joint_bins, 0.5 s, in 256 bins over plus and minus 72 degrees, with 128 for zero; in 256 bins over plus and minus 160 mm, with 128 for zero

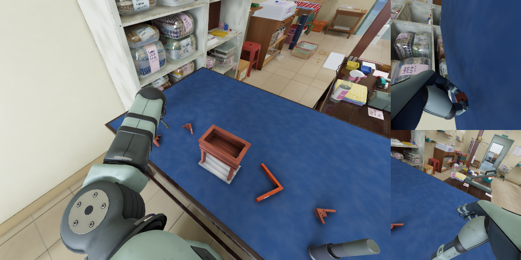R joints 142 50 -24 51 -55 -54 8, 522 -504 1084, 0 50 -87, 100 0 0, 81, tips 13 -10 103, 18 89 104, 3 89 105, -11 90 102. L joints 100 34 -20 65 8 15 -17, 494 671 794, -15 54 -83, -91 -41 -10, 7, tips 13 -26 104, 13 -53 105, 5 -38 53, -9 -36 47. Torso joints 711. Base. Head 39 48. Camera 116 49 1442, 52 42 -74, 63 -77 0

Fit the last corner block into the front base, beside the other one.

128 128 128 128 128 128 128 255 128 128 128 128 128 128 128 128 128 128 128 128 139 148 138 129 114 127 145 0 128 129 128 128 127 128 128 129 129 128 129 129 128 128 128 128 128 128
